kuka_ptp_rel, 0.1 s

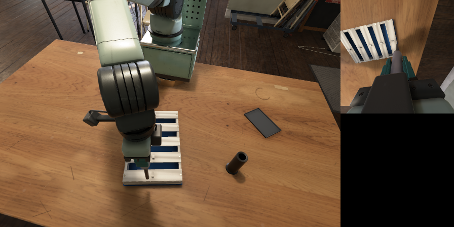R joints 14 60 50 63 -44 74 -73, 615 63 253, 1 0 -100, 97 24 1, 30. Camera 777 154 651, -61 -11 -79, -22 97 4

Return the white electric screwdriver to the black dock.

PTP_REL {A1 -2.57, A2 0.05, A3 -0.23, A4 -1.51, A5 0.37, A6 0.93, A7 1.37}
GRIP(0.0)
